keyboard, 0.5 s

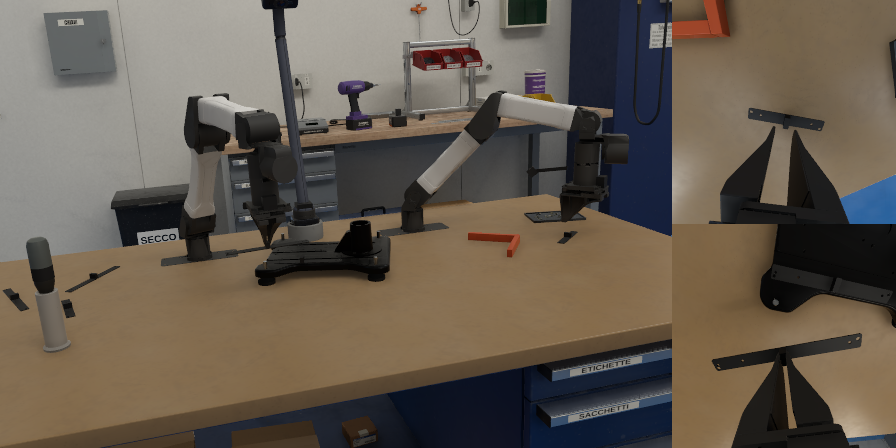R -174 372 1300, 2 100 0, 95 -2 30, 7. L 565 435 1558, -2 100 -1, 61 2 79, 22. Camera 1251, -2 26 97, 100 6 0

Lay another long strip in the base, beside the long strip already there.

R> d58 f21 w75 i1 e16 x7
